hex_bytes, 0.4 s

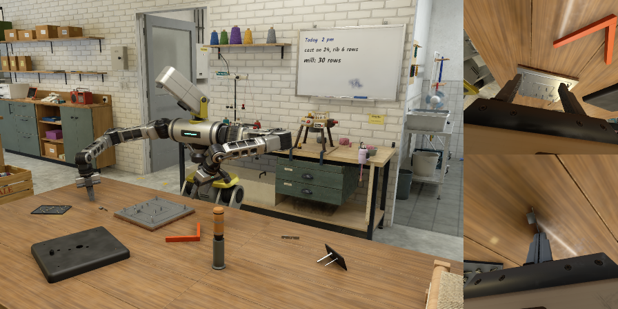R -693 649 1745, 10 99 5, 91 -11 41, 1. L -132 522 1470, -37 88 29, -60 1 -80, 74. Base. Camera 666, 0 24 97, 100 0 0

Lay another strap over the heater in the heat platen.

7058F25E87D974E6D8FF580080080080080080053D800800800
